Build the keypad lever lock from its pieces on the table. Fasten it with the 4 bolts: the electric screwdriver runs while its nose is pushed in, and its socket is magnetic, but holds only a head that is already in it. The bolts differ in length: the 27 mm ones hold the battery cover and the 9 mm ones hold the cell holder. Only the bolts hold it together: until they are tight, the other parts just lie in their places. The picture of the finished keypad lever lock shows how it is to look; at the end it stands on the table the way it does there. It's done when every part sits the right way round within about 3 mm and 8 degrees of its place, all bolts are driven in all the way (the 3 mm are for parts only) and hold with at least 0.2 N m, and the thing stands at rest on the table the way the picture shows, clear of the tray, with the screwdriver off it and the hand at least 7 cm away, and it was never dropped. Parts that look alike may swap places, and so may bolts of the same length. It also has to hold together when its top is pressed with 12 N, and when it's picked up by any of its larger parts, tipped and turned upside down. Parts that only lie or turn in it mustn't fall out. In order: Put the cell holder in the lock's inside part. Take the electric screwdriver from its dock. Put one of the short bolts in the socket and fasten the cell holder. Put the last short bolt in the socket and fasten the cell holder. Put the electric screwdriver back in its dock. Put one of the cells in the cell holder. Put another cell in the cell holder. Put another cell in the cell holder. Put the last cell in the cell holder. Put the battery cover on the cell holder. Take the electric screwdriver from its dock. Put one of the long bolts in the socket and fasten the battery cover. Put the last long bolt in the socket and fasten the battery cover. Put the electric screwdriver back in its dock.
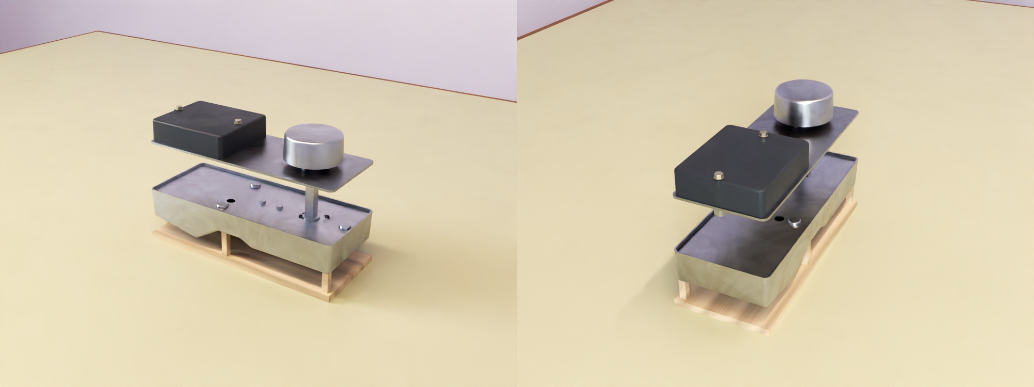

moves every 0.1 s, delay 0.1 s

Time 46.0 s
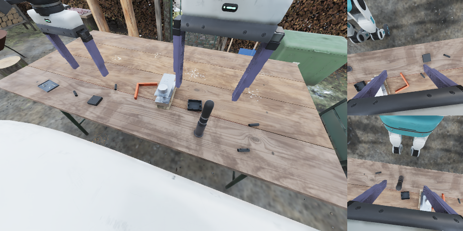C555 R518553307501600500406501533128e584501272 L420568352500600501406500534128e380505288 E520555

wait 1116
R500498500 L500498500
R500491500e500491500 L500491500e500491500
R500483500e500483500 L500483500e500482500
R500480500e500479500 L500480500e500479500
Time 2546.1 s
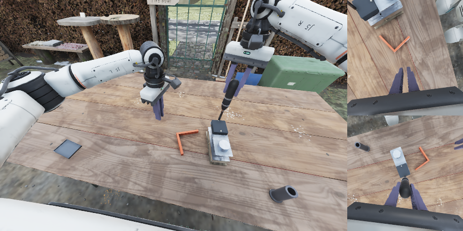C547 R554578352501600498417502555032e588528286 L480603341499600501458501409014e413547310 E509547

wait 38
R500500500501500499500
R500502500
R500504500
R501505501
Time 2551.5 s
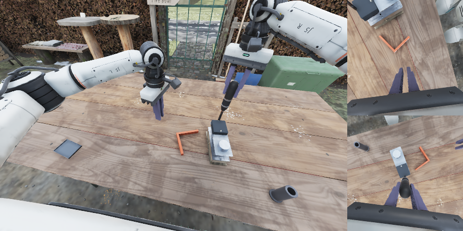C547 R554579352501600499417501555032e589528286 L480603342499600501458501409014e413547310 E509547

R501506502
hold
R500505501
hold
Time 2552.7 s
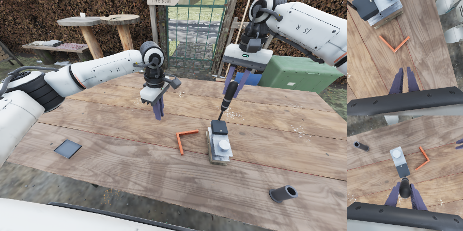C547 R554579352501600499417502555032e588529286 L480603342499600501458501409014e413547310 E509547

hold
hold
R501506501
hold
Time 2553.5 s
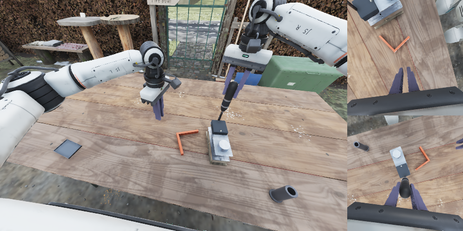C547 R554580352501600499417502555032e588529286 L480603342499600501458501409014e413547310 E509547

R501506501
hold
hold
hold
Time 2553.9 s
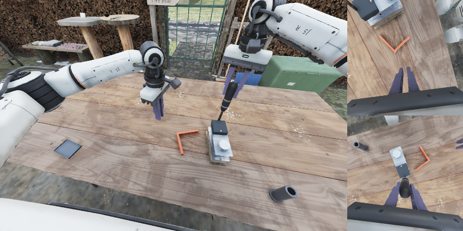C547 R554580352501600499417502555032e588529286 L480603342499600501458501409014e413547310 E509547

hold
hold
R501506501
hold
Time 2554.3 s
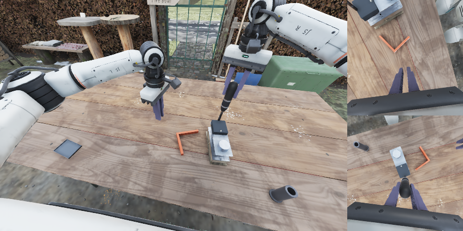C547 R554580352501600499417502555032e588529286 L480603342499600501458501409014e413547310 E509547

hold
hold
hold
hold
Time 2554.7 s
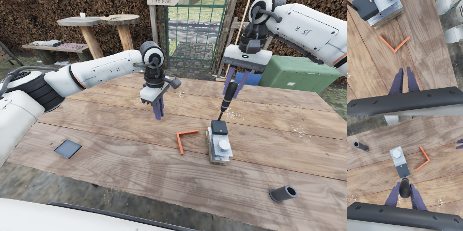C547 R554580352501600499417502555032e588529286 L480603342499600501458501409014e413547310 E509547

R501506501
hold
hold
hold
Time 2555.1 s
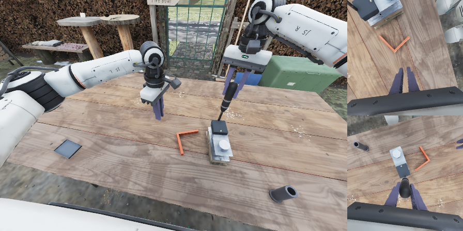C547 R554580352501600499417502555032e588529286 L480603342499600501458501409014e413547310 E509547

hold
R501506501
hold
hold
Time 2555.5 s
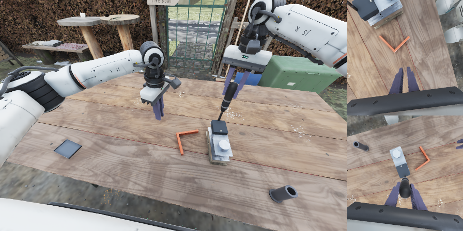C547 R554580352501600499417502555032e588529286 L480603342499600501458501409014e413547310 E509547

hold
R501506501
hold
hold
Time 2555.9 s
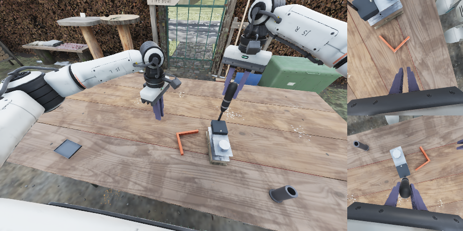C547 R554580352501600499417502555032e588529286 L480603342499600501458501409014e413547310 E509547

hold
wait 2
Re501507500
hold
hold
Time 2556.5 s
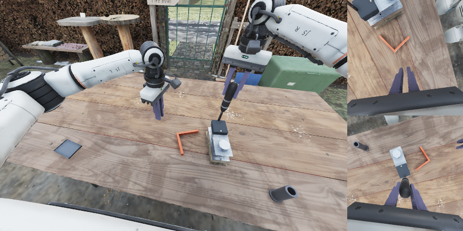C547 R554580352501600499417502555032e588530287 L480603342499600501458501409014e413547310 E509547

hold
hold
hold
hold
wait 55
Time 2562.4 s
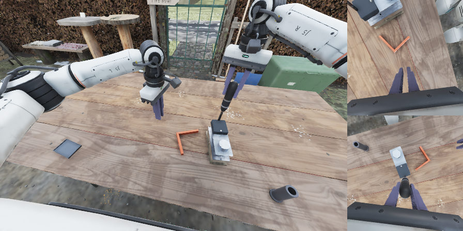C547 R555578348501600499417502556032e589528282 L481601338499600501458501409014e414545307 E509547

hold
hold
hold
hold
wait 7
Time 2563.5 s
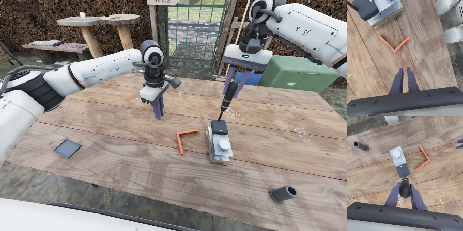C547 R555578348501600499417502556032e589528282 L481601338499600501458501409014e414545307 E509547

hold
hold
hold
hold
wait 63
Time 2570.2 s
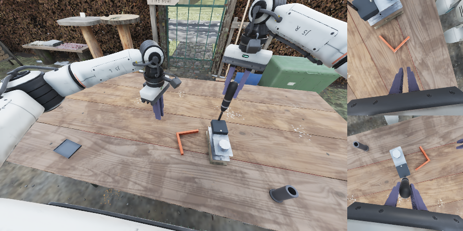C547 R555578348501600499417502556032e589528282 L481601338499600501458501409014e414545307 E509547

hold
hold
hold
hold
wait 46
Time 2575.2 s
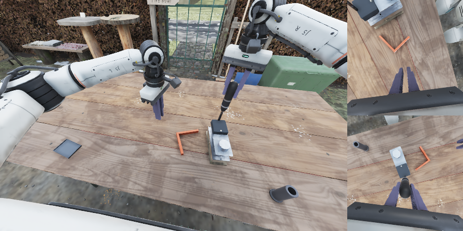C547 R555578348501600499417502556032e589528282 L481601338499600501458501409014e414545307 E509547

hold
hold
hold
hold
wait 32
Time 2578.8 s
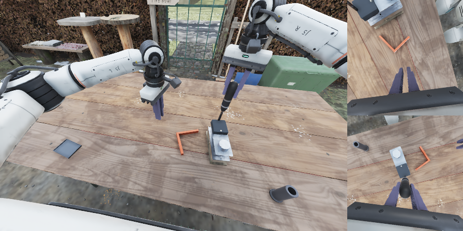C547 R555578348501600499417502556032e589528282 L481601338499600501458501409014e414545307 E509547

hold
hold
hold
hold
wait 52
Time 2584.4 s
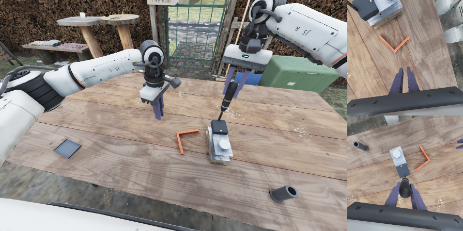C547 R555578348501600499417502556032e589528282 L481601338499600501458501409014e414545307 E509547

hold
hold
hold
hold
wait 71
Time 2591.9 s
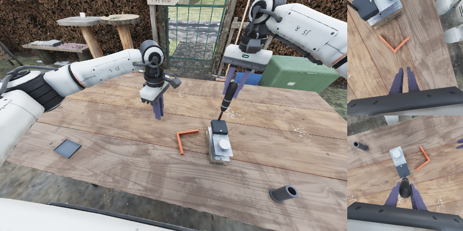C547 R555578348501600499417502556032e589528282 L481601338499600501458501409014e414545307 E509547

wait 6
R501505501
R501503501
R501501501
R501499501
R501496501
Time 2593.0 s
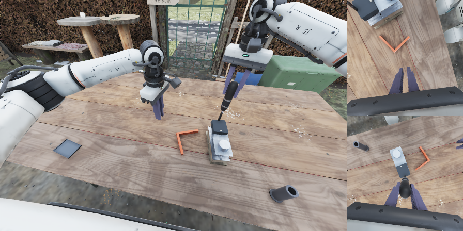C547 R555578348501600499417501556032e589528282 L481601338499600501458501409014e414545307 E509547

R501492501
R501485501
R501480498501501499500
R504480491500504500500e508486494
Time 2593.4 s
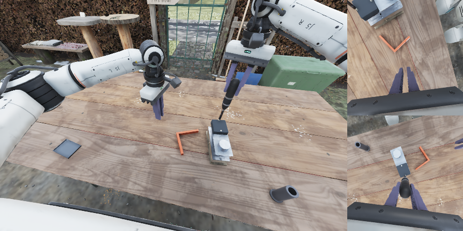C547 R555573348502600499417502556032e588525282 L481601337499600501458501409014e414545306 E509547

R510481483500509500500e518482487
R516482474500514500500e528481479
R520486467500519501500e533482473
R522490462500523501500
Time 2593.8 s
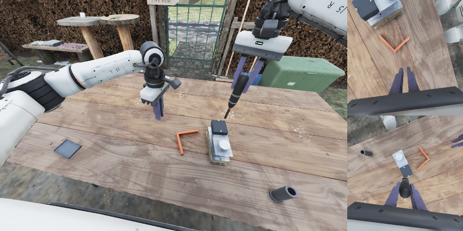C547 R561567342501600500431501572032e599519277 L480603341499600501458501409014e413547310 E509547

R524495458499526500500e536495468
R524497457499529501500
R525500456499531501500
R524501455499533501500
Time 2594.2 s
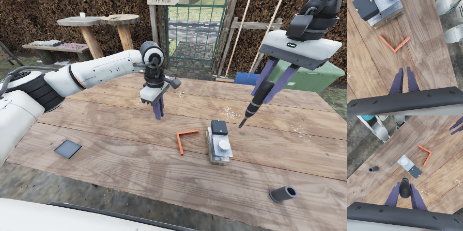C547 R571566326501600500462500592032e615519262 L480603341499600501458501409014e413547310 E509547

R524501455499534500500
R525503457499533500500
R526505458499533500500
R526505458499533501500e518510456
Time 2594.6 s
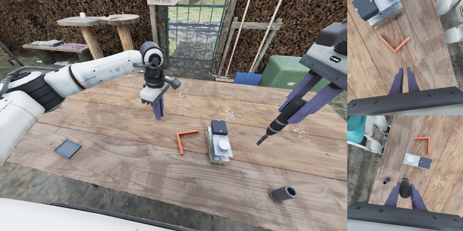C547 R583568306500600500512500599032e626523243 L480603341499600501458500409014e413547310 E509547

R525504458499531501500
R525505458499528500500
R526508460499526499500
R524512463500523500500
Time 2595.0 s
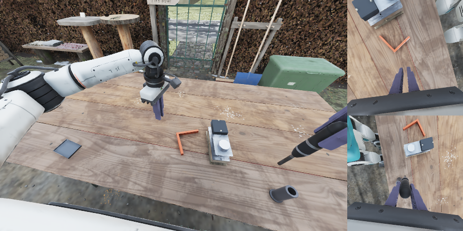C547 R596571285499600499559501581032e632530223 L480603341499600501458501409014e413546310 E509547

R519516469500518500500
R514519477499512500500
R508518486499508500500
R504514494
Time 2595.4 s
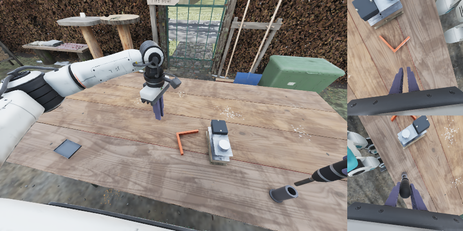C547 R603579275499600500574501567032e632538209 L480603342499600501458501409014e413546310 E509547

R502510498
R501506499
hold
R500500500
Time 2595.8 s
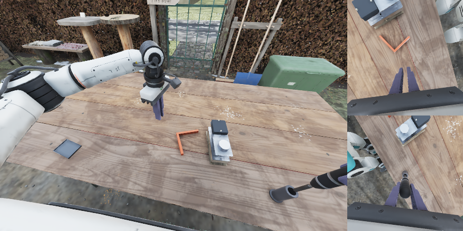C547 R604583274499600500575501566032e632539207 L480603341499600501458501409014e413546310 E509547

hold
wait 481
R500500500
R500503500
R500508500
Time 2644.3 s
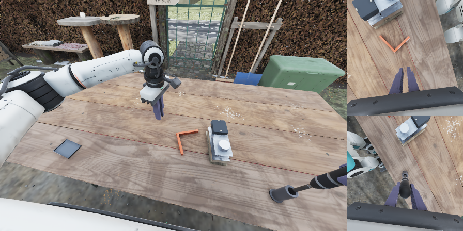C547 R604583274499600500575501566032e632539207 L480603341499600501458501409014e413546310 E509547

R499514500
R499521500
R499526500
R500527500
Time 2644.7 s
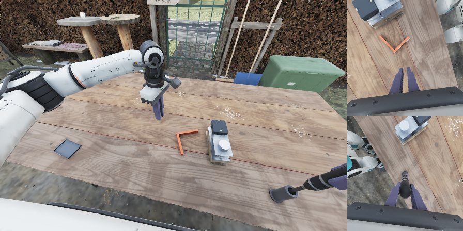C547 R603593274499600499575501566032e632540205 L480603341499600501458501409014e413546310 E509547

R500525500
R500520500
R500515500
R500511500
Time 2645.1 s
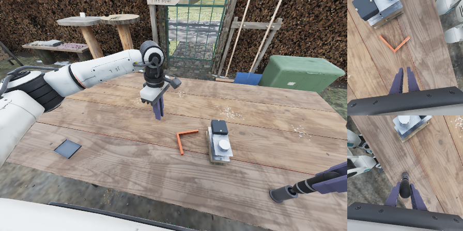C547 R603603274499600499575501566032e632541204 L480603341499600501458501409014e413546310 E509547

R500508500
R500507499
R500506500
R500504500
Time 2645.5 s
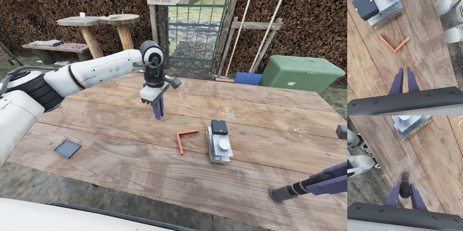C547 R604607274499600500575501566032e631541203 L480603341499600501458501409014e413546310 E509547

R500502500
hold
hold
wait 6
R500501501500500501537
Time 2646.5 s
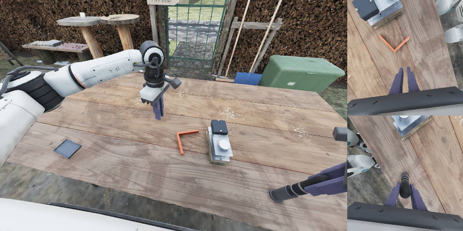C547 R604608274499600499575501566032e632541203 L480603341499600501458501409014e413546310 E509547

hold
hold
hold
R499501500
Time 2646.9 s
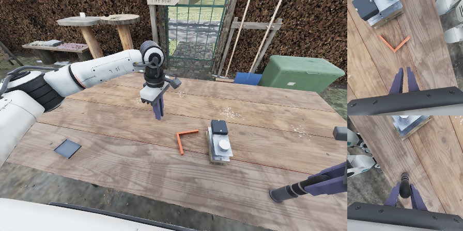C547 R604608274499600499575502566058e632541204 L480603342499600501458501409014e413546310 E509547

hold
hold
hold
R500499501
R499498503
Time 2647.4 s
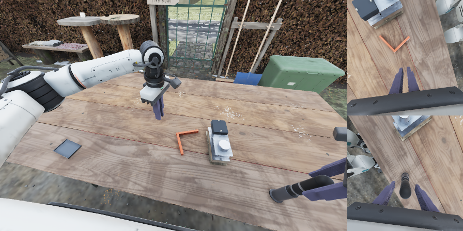C547 R604608274498600499575502566069e632541203 L480603341499600501458501409014e413546310 E509547

R496496506
R491493510
R487490514
R484487517
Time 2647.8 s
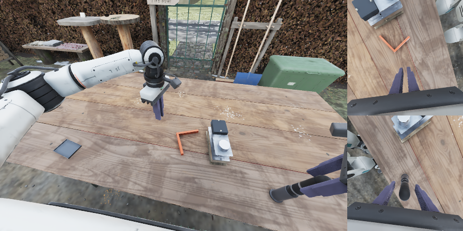C547 R600605279499600499575501566069e632540210 L480603341499600501458501409014e413546310 E509547

R483484519
R483479521
R484474520e498484530
R487471517
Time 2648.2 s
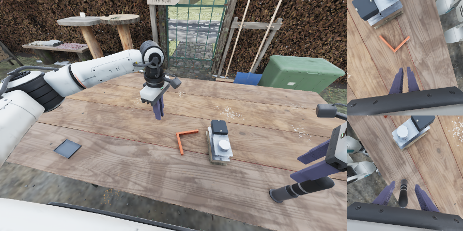C547 R593595287499600499575502566069e632535223 L480603342499600501458501409014e413546310 E509547

R490474512
R493482507
R496490505
R499496502
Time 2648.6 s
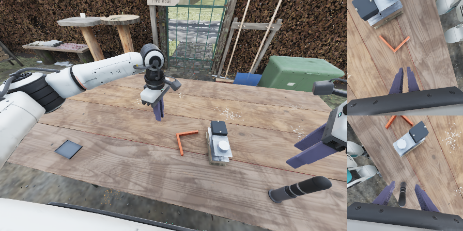C547 R589589291499600499575502566069e631533229 L480605341499600501458501409014e413547310 E509547

R500499500
hold
hold
hold
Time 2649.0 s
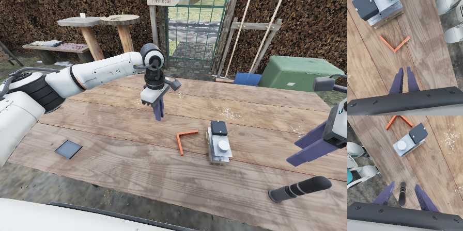C547 R589588291499600499575502566069e631533229 L480605341499600501458501409014e413547310 E509547

hold
hold
hold
hold
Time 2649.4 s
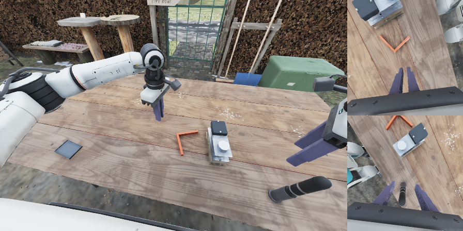C547 R589588291498600499575502566069e631533229 L480605341499600501458501409014e413547310 E509547

hold
hold
hold
hold
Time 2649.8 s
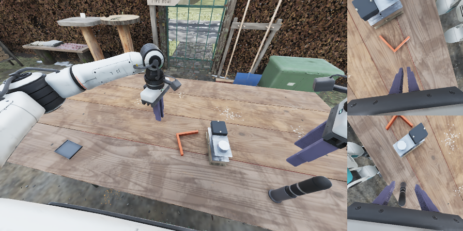C547 R589588291498600499575502566069e631533229 L480605341499600501458501409014e413547310 E509547

done
